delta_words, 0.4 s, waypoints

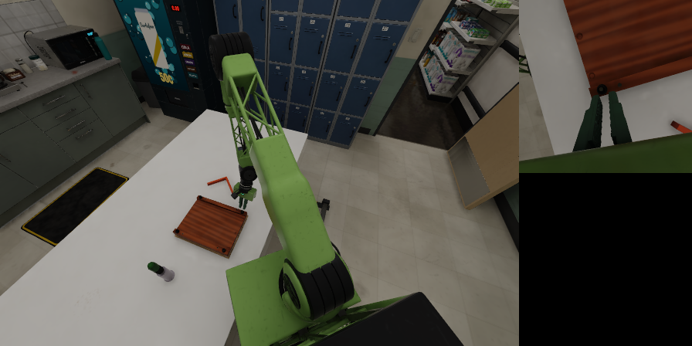R -92 895 503, -16 93 -32, -91 -1 41, 13. Base. Head -19 50. Camera 964, 0 77 64, 100 0 0

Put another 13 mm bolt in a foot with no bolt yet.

R left 10 up 20 away 80 tipaway 7 ccw 12 tipleft 18 open 6 B500500500 E501500
